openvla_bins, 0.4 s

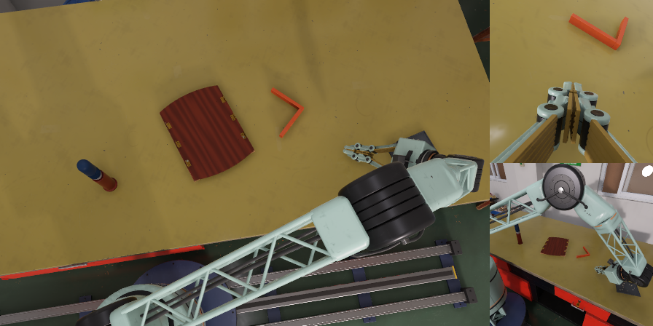R 343 -38 1243, -63 -19 75, 32 -95 3, 0. Base. Camera 1235, -1 -30 -95

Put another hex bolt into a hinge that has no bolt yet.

188 139 126 133 105 175 0 128 128 128
